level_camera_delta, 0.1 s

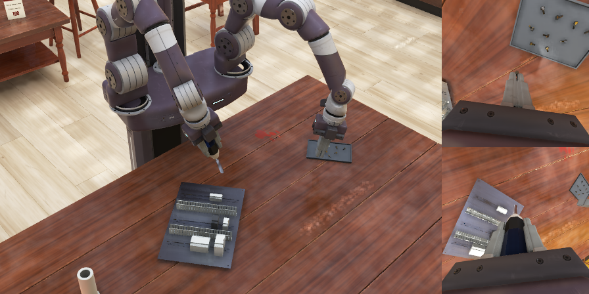R -21 1005 1213, 26 94 23, 78 -34 52, 33. L 323 1150 1367, -20 98 -9, 98 19 -7, 2. Base. Camera 1218, 0 64 77, 100 -1 0

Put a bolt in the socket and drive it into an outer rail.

R507499504503503494468 L488498494504482504499 B500500500
